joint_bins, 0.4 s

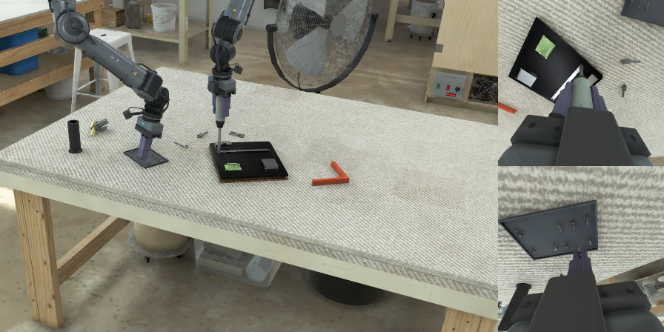R joints 26 8 -77 56 -51 -61 26, 303 -90 799, 0 -28 -96, 100 0 1, 2. L joints 73 23 -123 85 -49 -12 63, 422 152 942, 0 0 -100, -100 -1 0, 35. Torso joints 682. Base. Camera 1841 -1016 1663, -65 61 -45, 66 75 6

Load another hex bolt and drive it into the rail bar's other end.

128 163 131 174 150 154 133 1 128 128 128 128 128 128 128 1 128 128 128 128
